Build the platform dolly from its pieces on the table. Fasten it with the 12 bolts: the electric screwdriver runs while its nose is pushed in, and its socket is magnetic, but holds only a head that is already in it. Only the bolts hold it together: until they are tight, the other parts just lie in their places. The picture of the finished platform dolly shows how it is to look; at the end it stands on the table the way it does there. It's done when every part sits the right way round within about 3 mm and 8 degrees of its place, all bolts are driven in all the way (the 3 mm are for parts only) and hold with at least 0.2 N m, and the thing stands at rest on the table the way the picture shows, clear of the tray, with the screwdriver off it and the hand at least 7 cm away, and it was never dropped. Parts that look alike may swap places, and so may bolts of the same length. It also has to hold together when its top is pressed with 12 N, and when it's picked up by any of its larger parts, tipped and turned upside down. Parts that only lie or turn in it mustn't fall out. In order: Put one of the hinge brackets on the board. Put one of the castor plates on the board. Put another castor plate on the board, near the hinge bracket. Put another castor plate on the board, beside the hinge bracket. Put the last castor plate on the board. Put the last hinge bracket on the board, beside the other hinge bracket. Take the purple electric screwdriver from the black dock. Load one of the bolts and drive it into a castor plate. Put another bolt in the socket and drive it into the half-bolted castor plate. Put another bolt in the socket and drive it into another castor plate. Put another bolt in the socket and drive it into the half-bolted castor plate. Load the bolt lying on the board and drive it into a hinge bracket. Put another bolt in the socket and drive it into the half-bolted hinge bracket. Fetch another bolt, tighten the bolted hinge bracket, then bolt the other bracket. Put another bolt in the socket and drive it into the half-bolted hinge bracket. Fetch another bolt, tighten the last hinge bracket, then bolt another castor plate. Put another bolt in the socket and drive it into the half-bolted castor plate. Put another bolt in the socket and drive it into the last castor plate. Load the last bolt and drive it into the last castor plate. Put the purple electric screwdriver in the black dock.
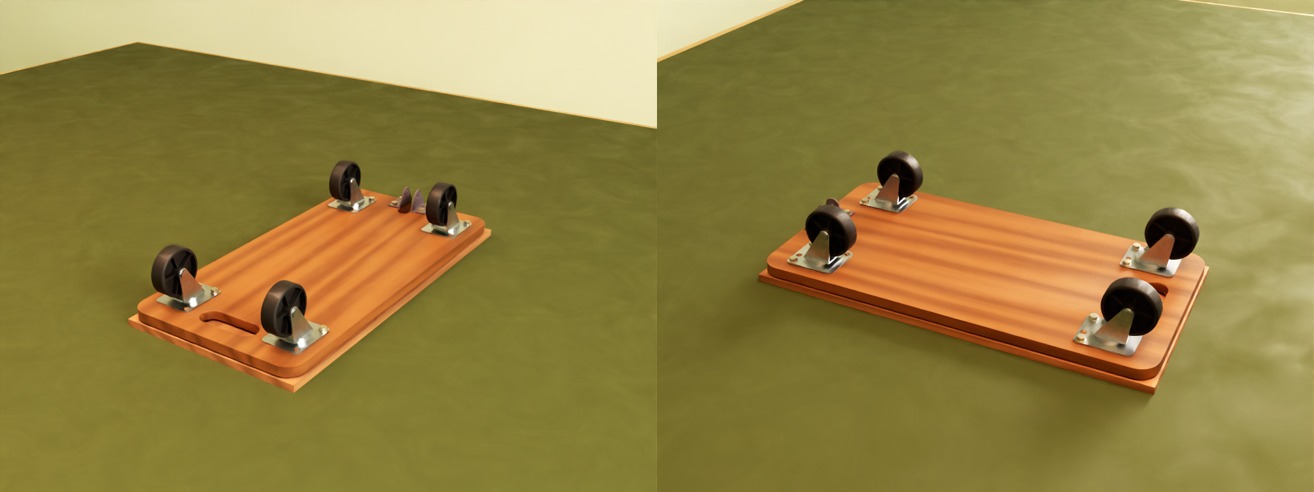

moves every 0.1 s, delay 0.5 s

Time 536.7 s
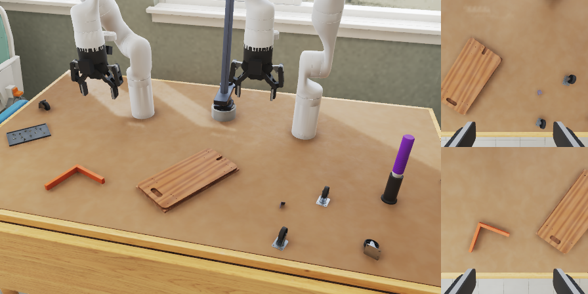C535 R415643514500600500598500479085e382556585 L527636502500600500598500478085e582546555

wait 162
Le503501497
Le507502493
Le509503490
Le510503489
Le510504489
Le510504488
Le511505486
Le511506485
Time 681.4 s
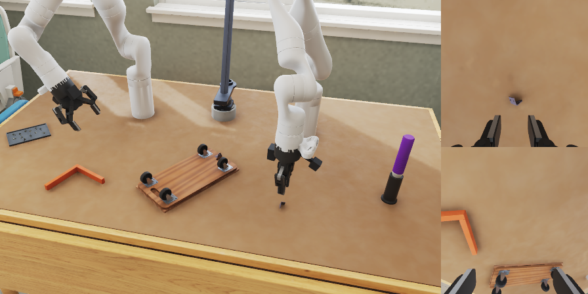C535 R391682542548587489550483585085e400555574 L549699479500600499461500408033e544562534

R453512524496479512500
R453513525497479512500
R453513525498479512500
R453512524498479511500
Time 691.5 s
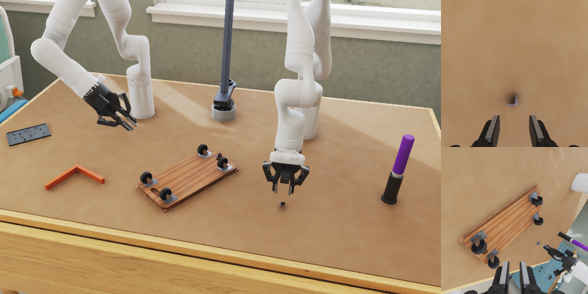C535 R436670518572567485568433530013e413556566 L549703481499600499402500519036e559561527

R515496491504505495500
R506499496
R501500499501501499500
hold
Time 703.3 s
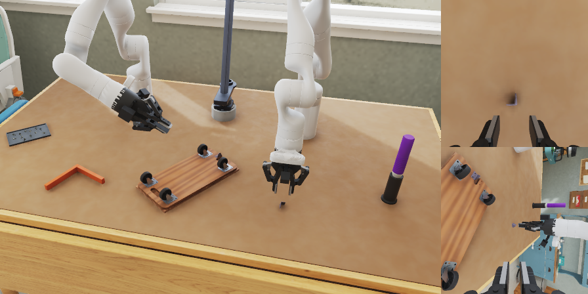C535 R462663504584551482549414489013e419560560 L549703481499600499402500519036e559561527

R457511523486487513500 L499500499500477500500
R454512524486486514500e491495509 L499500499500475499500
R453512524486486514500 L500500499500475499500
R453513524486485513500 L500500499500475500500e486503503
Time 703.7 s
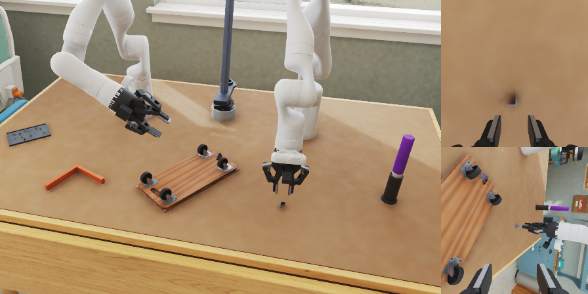C535 R458664506583553482554416496052e418559561 L549703480499600499401500510033e558561528

R453513524487484513500 L500501499500475500500
R453513524488483514500 L500501499500475500500
R453512524488483514500 L500500499500475500500
R453513524489483514500 L500500499500475500500
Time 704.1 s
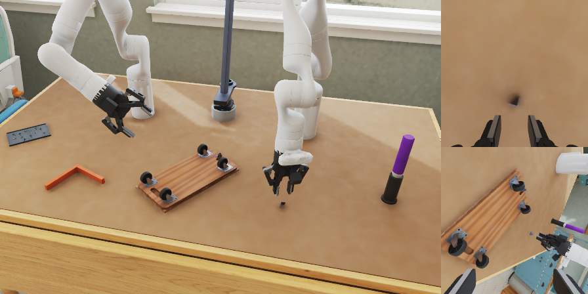C535 R441669515575564483566428523085e414557565 L549703480500600499403500477033e554561528

R452513525490482513500 L499500499500475500500
R453513524490481513500 L500501499500475500500
R453513524491481513500 L500501499500475500500
R454513524492481513500 L500501499500477500500
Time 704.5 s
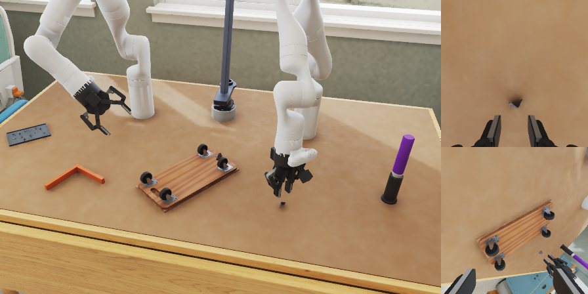C535 R421674525566574485569449551085e408555569 L549703480500600499418500443033e549563530

R453512524492481513500 L500500499500479500500
R454512524492481513500 L500500499500483500500
R455513524493481512500 L500500499500488500500
R455513524495480512500 L500500500501494500500
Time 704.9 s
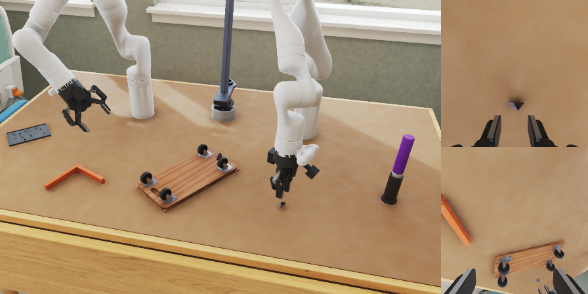C535 R401679536554583488560472575085e402555572 L549703479500600499444499417033e545564531

R455513524496479512500
R454512523495479512500 L501500500500499500500
R453512524496479511500
R454512524497479511500 L500500500
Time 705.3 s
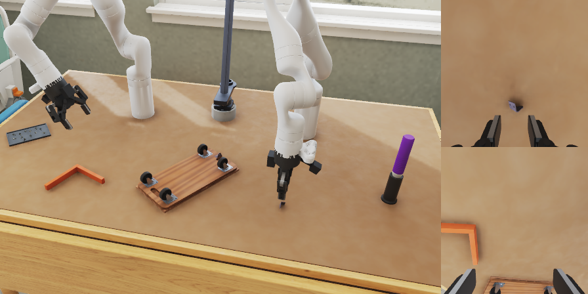C535 R381685546542590490539492592085e397555575 L549703479500600499473499404033e541565531

R454512523498479512500
R454512523498479512500
R454511524499478511500
R456511524500479510500
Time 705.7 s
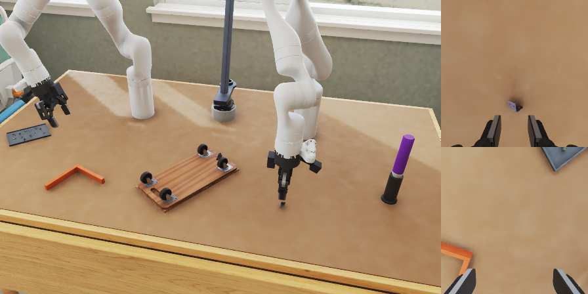C535 R362690557529596493510504599085e390556577 L549703479500600500478500402033e540566531

R458510521501481510500
R467508517501485508500
R477506512501489505500
R487503507500494503500
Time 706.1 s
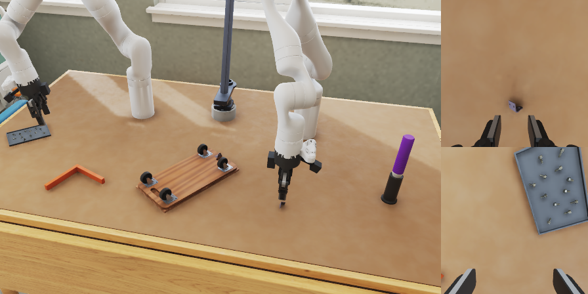C535 R342695567515599496478507597085e382558580 L549703479500600500479500402033e540566531

R495501502500498502500
hold
R500500500
hold
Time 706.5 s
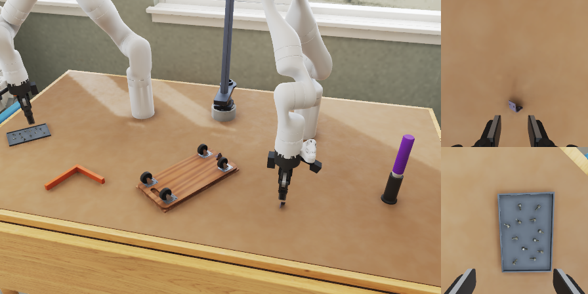C535 R325699576503600500451502587085e375561583 L549703479500600500479500402033e540566531

hold
hold
hold
hold
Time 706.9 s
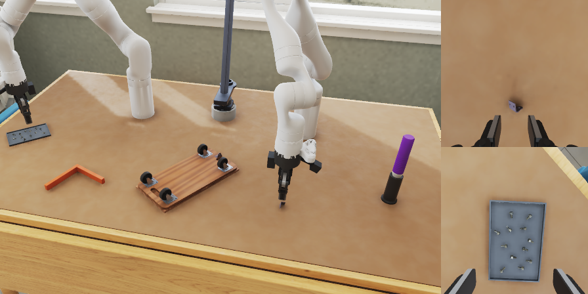C535 R322700578500600500446500584085e373561584 L549703479500600500479500402033e540566531

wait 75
R500500500500500500460 L500500500500500500495
R504499498500498499460 L500500500500502500500
R509497495500495498460 L500500500500505500500
R519494490499491497500 L500499500500509501500
R530492486498486495500 L500499501500514501500
R539490481497482493460 L501499501500519501500
R544489478496479492460 L501499501500522502500
R546488476495478491469 L501498501499523502500
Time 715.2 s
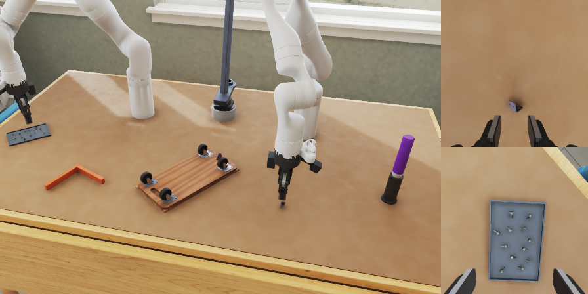C535 R322700578500600500445500584085e373561584 L549703479500600500477500403028e540566531

R548488477495478491500e513493504 L500498502499524502500
R547488476494478492500 L500498501499524502500
R547488475493478492500 L501498500499524502500
R547489476492479491500 L500499501499524502500
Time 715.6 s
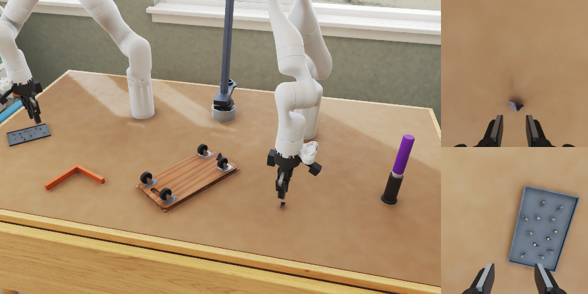C535 R334697572507600498430506572044e378558586 L549703479499600500459500409028e544565530

R547488476492479491500 L501499501499523502500
R546488476491479492500 L501499501499523502500
R546488477490479492500 L501498501499524502500
R546488477489480492500 L500498501498524502500
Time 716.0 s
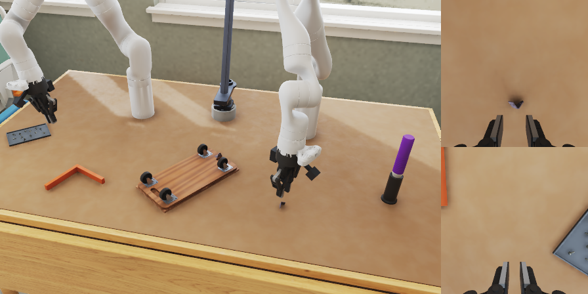C535 R354692561520598495413520544013e384554588 L550702479496600499430497429028e550562529

R546488477489480492500 L500498501498523502500
R546488476488481492500 L501499502499522502500
R545488476487481493500 L501500501499520502500
R545488476487481493500 L501500500499515502500
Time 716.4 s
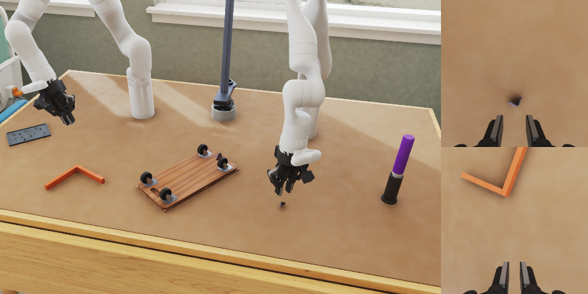C535 R374687551533594493407534512013e387552590 L550702480494600500410494457028e557561528

R546487475486481493500 L500499501499510501500
R547488475485482493500 L500499501499505501500
R547488476485482493500 L500500500
R546488476484483493500 L501500500500500500500
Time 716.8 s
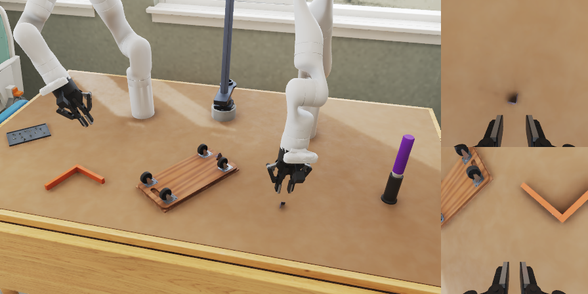C535 R393682541545589490412543478013e388552591 L550701480491600500401491491028e563560527

R545487476483484493500 L500500500
R545487476483484493500
R545488476483484494500
R546488476482485494500
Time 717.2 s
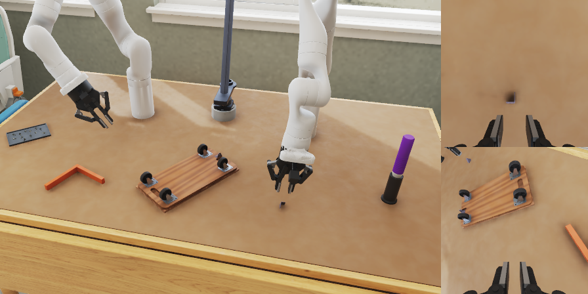C535 R413677531556582487427542446013e388552589 L550701481489599500401489508028e566559527

R546487476481486494500
R543487477482487494500
R540488479483489495500
R531491483486492496500
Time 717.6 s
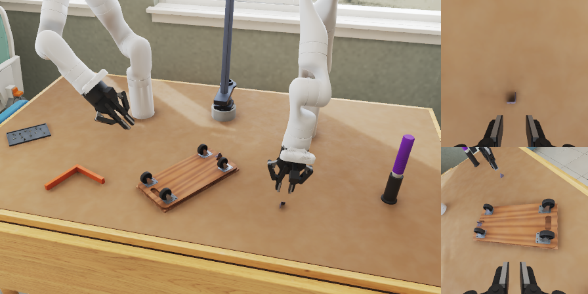C535 R433671521567573485448532421013e385555585 L550701480489599500401489508028e566559527

R522494488490494497500e496508488
R511498492495497498500
R504499496
hold
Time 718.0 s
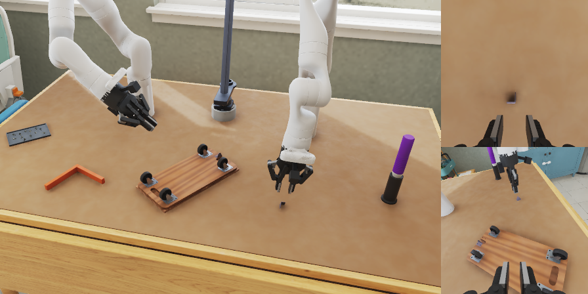C535 R452666511576563484469513406013e381559578 L550701480490599500401490508028e566559527

hold
hold
hold
hold
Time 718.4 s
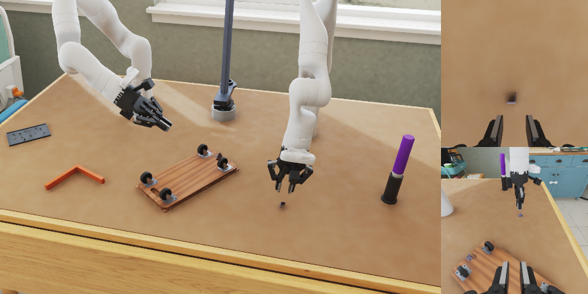C535 R462663506580557483479500402013e379563573 L550701480490599500401490508028e566559527

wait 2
L500502500
L500506500
L500512500
L501517500
L500520500
L500519500
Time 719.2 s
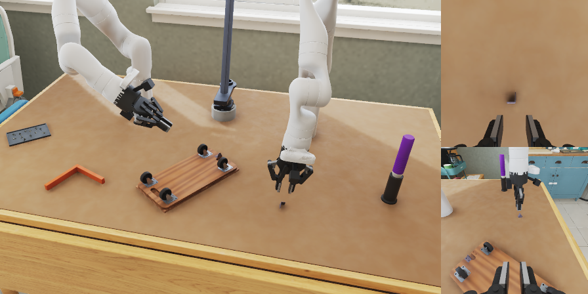C535 R462663506580557482479500402013e379563573 L550701480489599500401489508028e566559527

L499514500
L500509500
hold
L500501500
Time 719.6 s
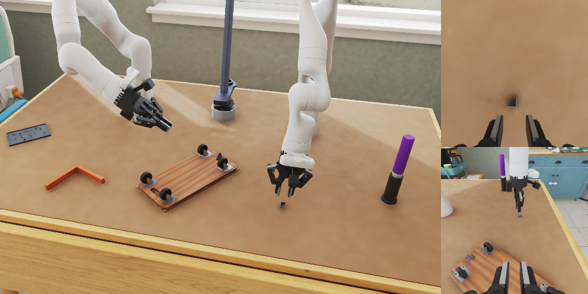C535 R462663506580557482479500402013e379563573 L550706480490599500401490508028e566562523

hold
L500500500500500500482
L500500500
hold
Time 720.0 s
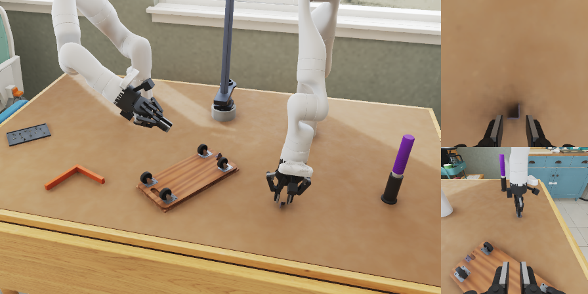C535 R462663505580557482479500402013e379563573 L550712480490599500401490508028e565565519

hold
L500500500500500500495
hold
L500500500500500500495
hold
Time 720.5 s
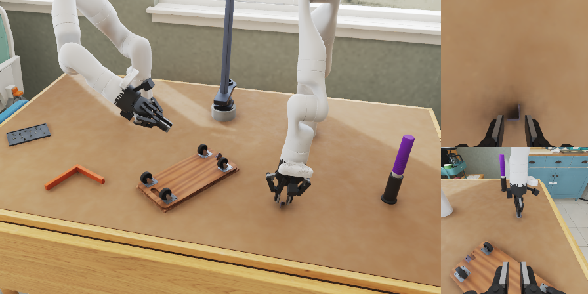C535 R462663505580557482479500402013e379563573 L550712480489599500401489508016e565565519

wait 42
L500499500
L500495500
L499488500500501500500
L496481501500503501500
L492478502500506503500
L486479504500510506500
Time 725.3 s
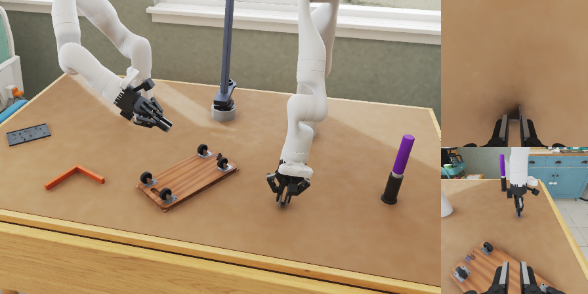C535 R462663505580557482479500402013e379563573 L550712480490599500401490508013e565565519

L481482505500514509500
L476486506499518511500
L474489507498519513500
L472489508498520514500e523501496
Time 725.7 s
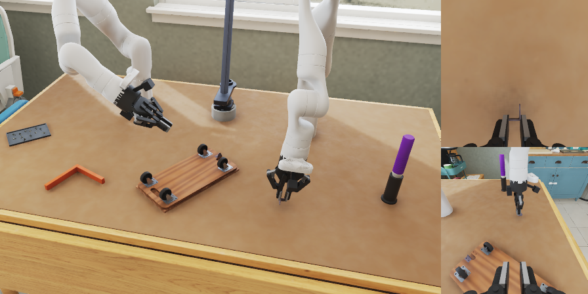C535 R462663505580557482479500402013e379563573 L549708481489599500401489510013e566563522

L472489508497520514500
L472489507496520514500
L473489508495519514500
L472488507494518515500
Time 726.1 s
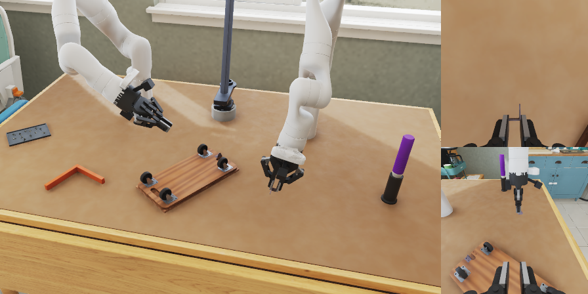C535 R462663505580557482479500402013e379563573 L542700483479598503407479529013e573559525

L472488507494518515500
L473489507493518515500
L473489508492517515500
L473488508491517515500
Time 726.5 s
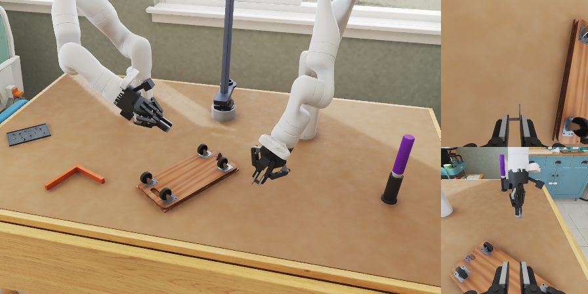C535 R462663505580557482479500402013e379563573 L530695486462592507425465556013e582560523

L472488508490516515500
L472488508489516516500
R501501500 L472489508489515516500
R504502499 L473488507489514516500
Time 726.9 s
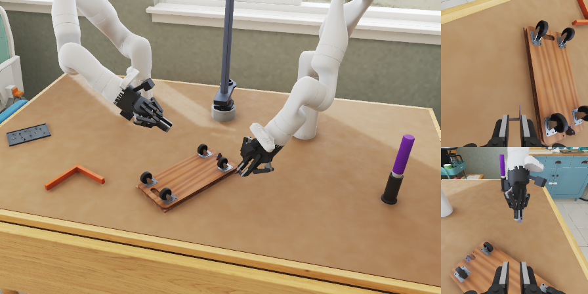C535 R462663506580557482479500402013e379563573 L517689489445582511455459579013e595564518

R508505499 L472488507488513516500
R513508498 L473487507487513516500
R517511497 L474488508487512515500
R518512496 L476489507487510514500
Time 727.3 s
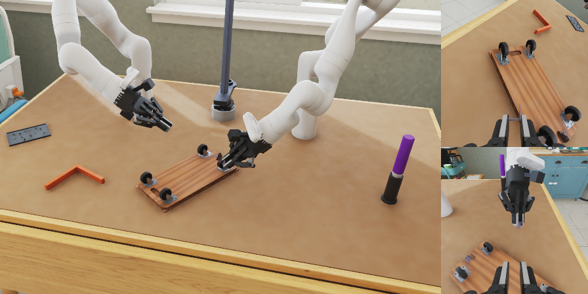C535 R462663505580557482479500402013e379563573 L507685493433573514481464591013e603570513

R516512497 L479491506489508513500
R511508497 L486493504493505509500
R507504499 L492496502496502505500
R502501499499501500500
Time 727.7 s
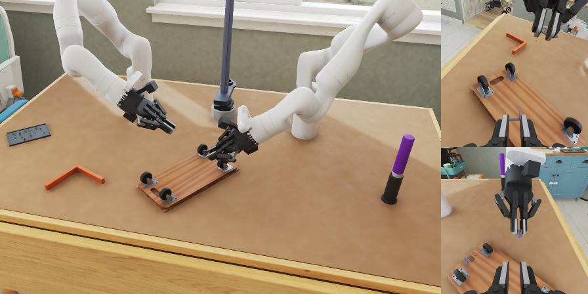C535 R465665505580557482479500402013e379564571 L495680496421559518507480598013e613582505

R501501500
L500500500500500501500
hold
hold
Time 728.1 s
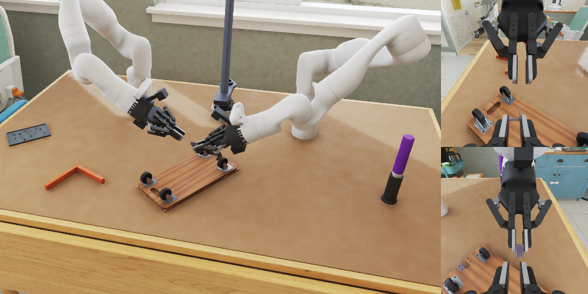C535 R472670503581557483479500402013e379568564 L487676498414548519521498598013e619595497

hold
hold
hold
hold
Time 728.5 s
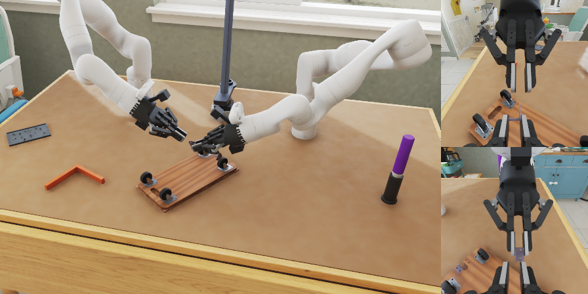C535 R473670503580557481478499402013e379568564 L486675499413546519521500598013e620598496

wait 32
R501501500
R503502499501499500500
R507504498502499500500
R510507497502500500500
R510508498
R507505497
R504502498500500500500
